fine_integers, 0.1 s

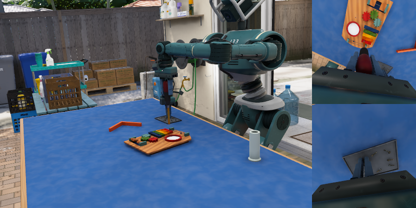R 344 -276 15, 0 0 -100, -2 100 0, 6. L 472 6 223, 0 0 -100, 34 -94 0, 35. Base. Camera 1083 1354 520, -37 -90 -23, -92 39 -7
34419,-27559,1508,319,-31373,51,607,47213,628,22283,30927,5442,-74,3457,0,0,0

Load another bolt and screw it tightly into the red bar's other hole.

34191,-27836,1508,323,-31375,47,2107,47197,626,22378,30927,5442,-68,33,-1,0,0
